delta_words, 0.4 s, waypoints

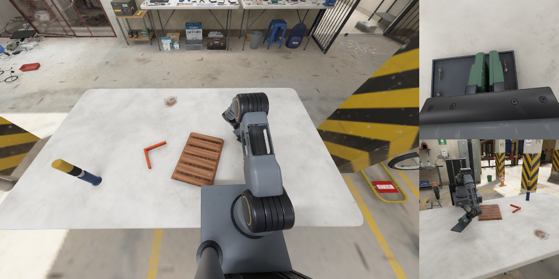R 243 698 470, 67 55 -50, -59 0 -80, 6. Base. Camera 733, 0 83 55, 100 0 0

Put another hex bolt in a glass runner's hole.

R left 28 up 34 near 16 tipaway 4 ccw 5 tipleft 11 close 6
